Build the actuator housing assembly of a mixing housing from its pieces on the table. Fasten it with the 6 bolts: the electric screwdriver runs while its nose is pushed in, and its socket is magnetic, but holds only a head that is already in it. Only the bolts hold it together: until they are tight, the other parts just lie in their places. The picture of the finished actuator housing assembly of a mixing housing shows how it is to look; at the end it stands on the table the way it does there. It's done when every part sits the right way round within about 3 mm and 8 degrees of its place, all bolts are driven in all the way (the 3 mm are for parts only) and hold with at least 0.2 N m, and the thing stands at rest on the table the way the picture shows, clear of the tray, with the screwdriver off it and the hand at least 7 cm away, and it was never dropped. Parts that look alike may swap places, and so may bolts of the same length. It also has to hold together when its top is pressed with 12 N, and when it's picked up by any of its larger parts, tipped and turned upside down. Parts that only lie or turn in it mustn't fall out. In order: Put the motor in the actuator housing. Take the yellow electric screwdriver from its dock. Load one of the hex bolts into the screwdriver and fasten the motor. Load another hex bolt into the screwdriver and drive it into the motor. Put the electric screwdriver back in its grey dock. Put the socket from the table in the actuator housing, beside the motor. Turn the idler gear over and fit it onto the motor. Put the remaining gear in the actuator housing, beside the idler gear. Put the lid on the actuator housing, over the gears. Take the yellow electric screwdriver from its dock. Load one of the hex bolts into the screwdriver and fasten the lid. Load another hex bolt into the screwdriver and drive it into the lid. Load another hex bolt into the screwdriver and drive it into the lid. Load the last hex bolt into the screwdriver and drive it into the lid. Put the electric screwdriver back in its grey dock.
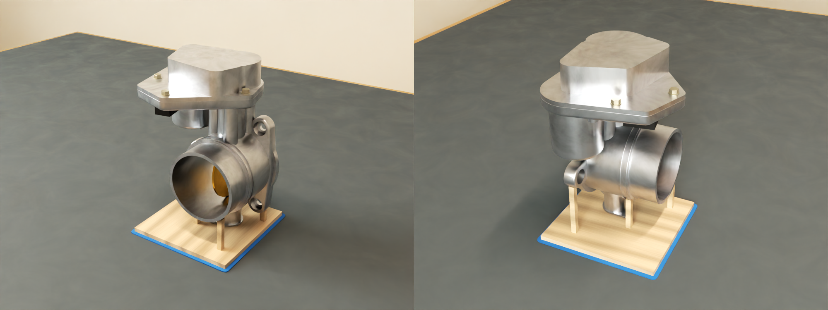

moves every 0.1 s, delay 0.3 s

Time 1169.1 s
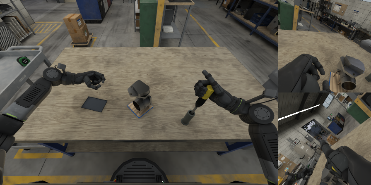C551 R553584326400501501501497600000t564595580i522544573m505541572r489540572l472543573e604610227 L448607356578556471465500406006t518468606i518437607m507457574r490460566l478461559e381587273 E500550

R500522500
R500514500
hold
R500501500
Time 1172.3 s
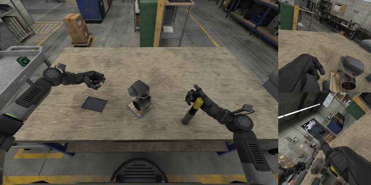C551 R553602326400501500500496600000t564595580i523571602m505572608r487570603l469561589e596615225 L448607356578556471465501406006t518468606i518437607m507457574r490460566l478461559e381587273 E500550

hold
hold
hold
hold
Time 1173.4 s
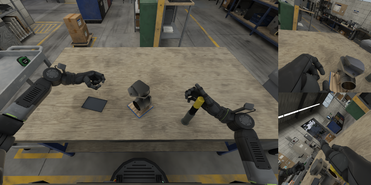C551 R556601328400501500500497600000t564596580i523581605m505584611r487578605l468568591e598615227 L448607356578556471465501406006t518468606i518437607m507457574r490460566l478461559e381587273 E500550

R499450500
R499452499
R500462499
R501471500
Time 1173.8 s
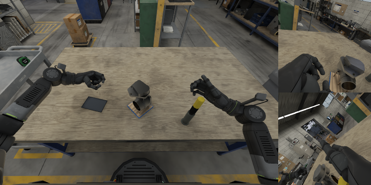C551 R558587330400501500500497600000t564596580i523581605m505584611r487578605l468568591e604610231 L448607356578556471465500406006t518468606i518437607m507457574r490460566l478461559e381587273 E500550

R501484500
R501493500
R500498500
hold
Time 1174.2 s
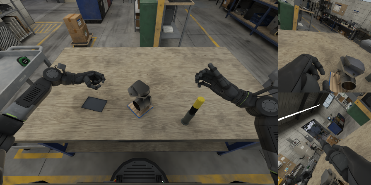C551 R558575330400501500500497600000t564596580i523581605m505584611r487578605l468568591e609606234 L448607356578556471465500406006t518468606i518437607m507457574r490460566l478461559e381587273 E500550

hold
hold
hold
hold
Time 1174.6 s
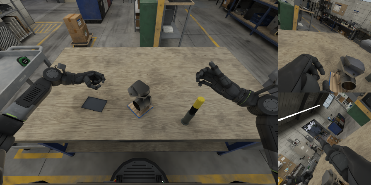C551 R558575330400501500500497600000t564596580i523581605m505584611r487578605l468568591e609606234 L448607356578556471465500406006t518468606i518437607m507457574r490460566l478461559e381587273 E500550

hold
hold
hold
hold
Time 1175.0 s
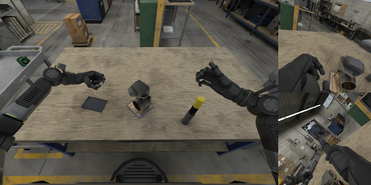C551 R558575330400501500500497600000t564596580i523581605m505584611r487578605l468568591e609606234 L448607356578556471465500406006t518468606i518437607m507457574r490460566l478461559e381587273 E500550

done
